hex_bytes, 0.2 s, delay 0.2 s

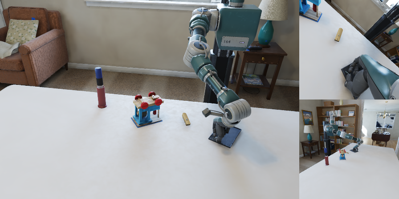R 293 661 781, -6 99 -11, 3 11 99, 0, tips 17 37 107, 19 57 108, 6 43 74, -10 40 66, -21 39 60. Base. Camera 662, 1 51 86, 100 -1 0

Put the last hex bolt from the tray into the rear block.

804801818800800800FFF800800800800800800800800800800800800800800800800800800
